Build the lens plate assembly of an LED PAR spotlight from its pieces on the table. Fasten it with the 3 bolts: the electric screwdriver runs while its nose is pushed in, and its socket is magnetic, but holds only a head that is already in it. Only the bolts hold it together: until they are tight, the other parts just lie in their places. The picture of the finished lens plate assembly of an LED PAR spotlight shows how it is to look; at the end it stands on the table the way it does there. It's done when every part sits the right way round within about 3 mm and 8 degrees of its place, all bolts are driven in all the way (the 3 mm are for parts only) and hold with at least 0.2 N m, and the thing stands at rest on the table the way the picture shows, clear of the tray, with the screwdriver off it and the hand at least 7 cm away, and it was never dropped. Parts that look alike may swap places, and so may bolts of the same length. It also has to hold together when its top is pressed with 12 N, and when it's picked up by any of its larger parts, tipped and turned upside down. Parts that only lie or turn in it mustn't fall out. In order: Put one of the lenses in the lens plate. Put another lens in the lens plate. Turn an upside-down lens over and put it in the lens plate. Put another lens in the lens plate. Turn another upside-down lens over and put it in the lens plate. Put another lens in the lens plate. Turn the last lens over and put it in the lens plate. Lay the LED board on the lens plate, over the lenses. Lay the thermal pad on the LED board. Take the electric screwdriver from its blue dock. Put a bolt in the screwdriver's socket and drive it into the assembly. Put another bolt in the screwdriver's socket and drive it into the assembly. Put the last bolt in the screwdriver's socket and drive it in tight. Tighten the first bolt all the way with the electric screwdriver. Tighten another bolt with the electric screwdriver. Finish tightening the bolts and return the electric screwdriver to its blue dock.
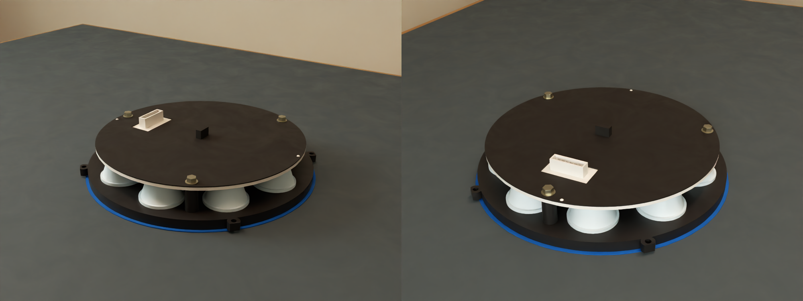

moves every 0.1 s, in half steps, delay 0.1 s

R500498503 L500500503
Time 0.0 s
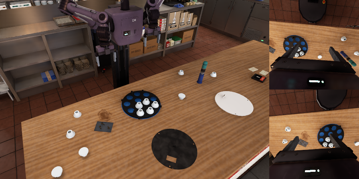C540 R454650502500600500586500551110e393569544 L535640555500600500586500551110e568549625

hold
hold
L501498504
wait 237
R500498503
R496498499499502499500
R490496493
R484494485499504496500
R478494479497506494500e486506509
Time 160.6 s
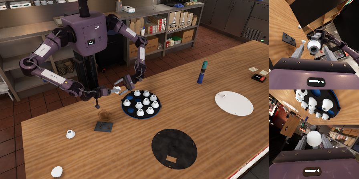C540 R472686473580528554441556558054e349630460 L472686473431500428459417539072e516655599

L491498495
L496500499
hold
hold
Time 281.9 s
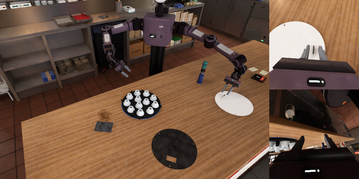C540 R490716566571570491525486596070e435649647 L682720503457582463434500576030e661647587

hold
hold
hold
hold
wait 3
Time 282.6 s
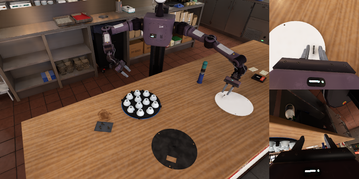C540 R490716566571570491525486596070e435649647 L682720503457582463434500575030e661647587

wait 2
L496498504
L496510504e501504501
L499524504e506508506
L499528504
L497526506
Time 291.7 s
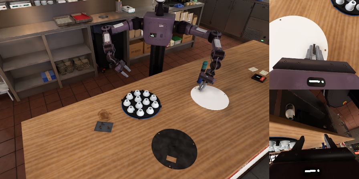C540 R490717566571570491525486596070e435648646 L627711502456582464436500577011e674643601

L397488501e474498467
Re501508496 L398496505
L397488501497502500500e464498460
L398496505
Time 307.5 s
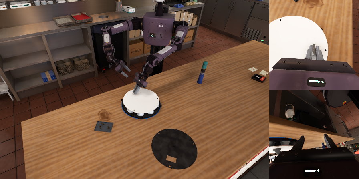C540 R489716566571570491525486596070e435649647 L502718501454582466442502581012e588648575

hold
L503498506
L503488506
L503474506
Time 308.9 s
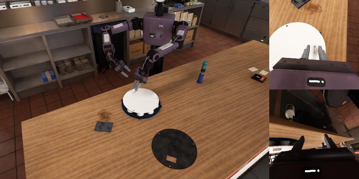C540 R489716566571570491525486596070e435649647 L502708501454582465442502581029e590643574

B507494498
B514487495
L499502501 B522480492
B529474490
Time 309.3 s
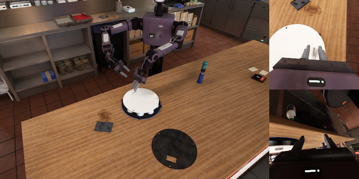C540 R486716565571570491526487596070e432649645 L498707499454582466442502582029e586643572

B535469488
B539465487
B542462486
B543461485
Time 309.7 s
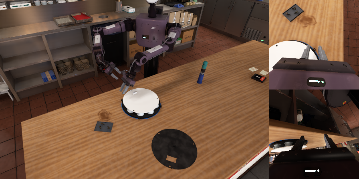C540 R465716556571570488529486595070e414649639 L474708490453582468445502584029e566643560

B544460484
B543461485
B541463486
B538466487
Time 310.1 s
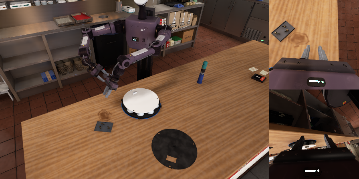C540 R437716547570570485534486593070e391649632 L444708481452582470449502586029e539643546

B534470488
B528475491
B521481493
B513488495
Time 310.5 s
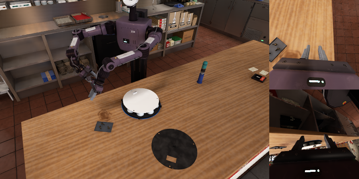C540 R415716540570570483537486592070e372649627 L419708474451582472452502588029e517643535

B506495498
B504498499
B508495498
B515489495
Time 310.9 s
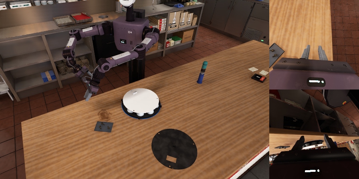C540 R410716539569570482538486592070e367649626 L414708472450582472453502588029e512643533

B523484493
B530480491
B535476489
B538473488
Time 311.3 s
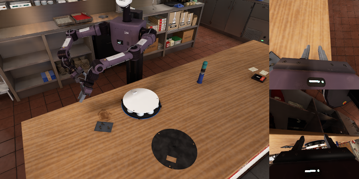C540 R398716534569570480540486591070e358649622 L401708468450582473455502589029e499643527

B541471487
B544470487
B545469486
B544469486
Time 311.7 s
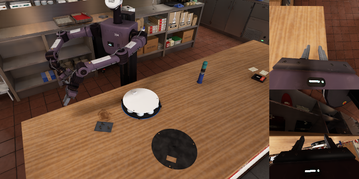C540 R376716527568570478543486589070e339649616 L376708460449582475459502591029e476643515

B543469486
B541471487
B538474489
B533478490
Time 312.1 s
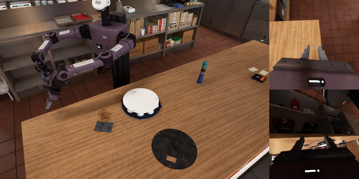C540 R351716519567570475547486587070e318649610 L348708453448582477462502593029e452643503

B527481491
B521485493
B515490496
B508495498
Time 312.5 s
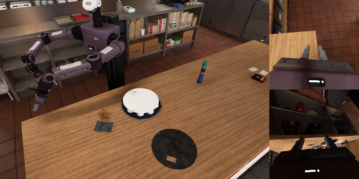C540 R335716515566570473549486586070e304649607 L330708448447582479465502594029e436643496

hold
hold
hold
hold
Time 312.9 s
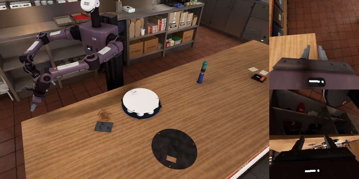C540 R333716514566570473550486586070e302649607 L328708448447582479465502594029e433643495

hold
hold
hold
hold
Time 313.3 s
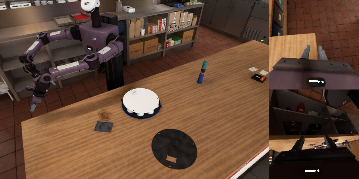C540 R333716514566570473550486586070e302649606 L328708448447582479465502594029e433643495

hold
hold
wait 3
L507498501
L520498497499496501500
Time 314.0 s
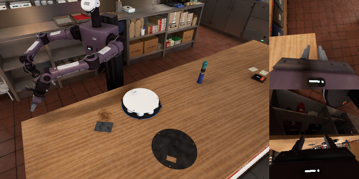C540 R333716514566570473550486586070e302649606 L328708448447582479465502594029e433643495

L537500494497492500500
L563502483496486501500
L584502479496480501500
L599504476493476502500
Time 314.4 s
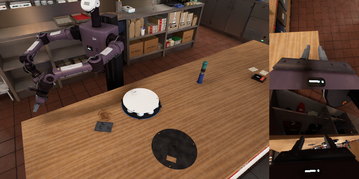C540 R333716514566570473550486586070e302649606 L335708446448581474460504591029e442644490

L601504475493474502500
L604504473493474502500
L604504473493474502500
L604506473494474500500
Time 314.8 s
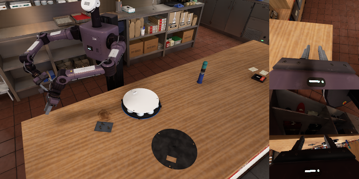C540 R333716514566570473550486586070e302649606 L357709440453579460443508582029e463647484

L604504473494476500500
L604504473493476502500
L606506474493474502504
L604506475493474502500
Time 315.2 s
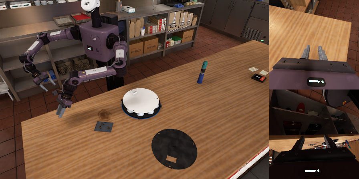C540 R333716514566570473550486586070e302649606 L380710433462576448428511569029e481648484

L603506474493474502500
L604506473493474502500
L606506471493474502497
L607504473493474502500
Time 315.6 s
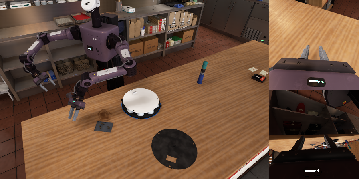C540 R333716514566570473550486586070e302649606 L403712427472572437416513552033e497649487

L606504474493474502500e551492522
L604504473493474502500
L606502474493474502500
L608504477493474502500
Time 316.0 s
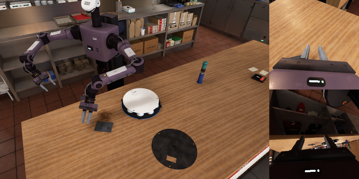C540 R333716514566570473550486586070e302649606 L426713421484568429407514534030e510647492

L606502477493474502500
L606502477494474500504
L606502477492474500500
L607504478492474500500
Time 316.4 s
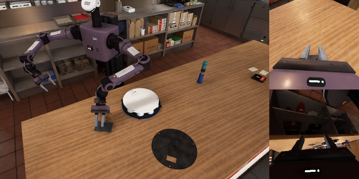C540 R333716514566570473550486586070e302649606 L450714415499565424402514514030e520646499

L607506478493476502500
L604504478493474502500
L603504480493474502500
L603504480493474502500
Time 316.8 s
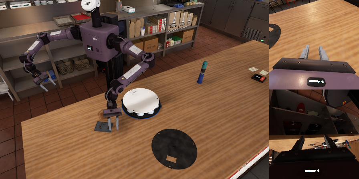C540 R333716514566570473550486586070e302649606 L473716410514561422401513493034e527645505

L606506480493474502500
L606504480493474502503
L607504481492474500500
L604502481492476500500
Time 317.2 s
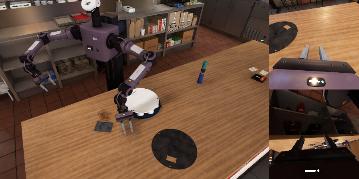C540 R333716514566570473550486586070e302649606 L497717405528557423404511473034e531644509

L604502478493476502496
L604502478493474502500
L604504478493474502500
L603502480493474502506e486504483
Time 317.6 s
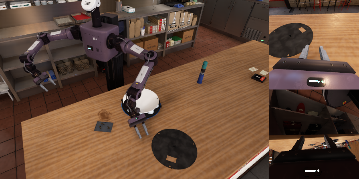C540 R333716514566570473550486586070e302649606 L520718399542553427411508454037e531645509

L600502483493474502500
L600502483492474500500
L603504485493474502500
L596502484493476502500
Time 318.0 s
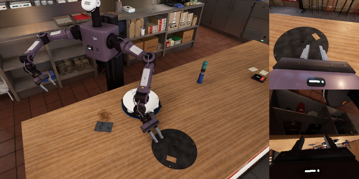C540 R333716514566570473550486586070e302649606 L543720394556550434422504437033e528646506

L589502486494478500500
L566500489494484500500
L541498495497490500500
L518498498499494501500
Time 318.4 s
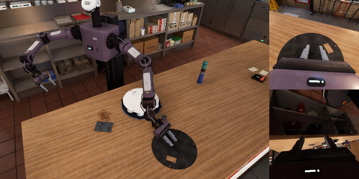C540 R333716514566570473550486586070e302649606 L563721390566547441433500426033e522651501

L504496501
L499496504
hold
hold
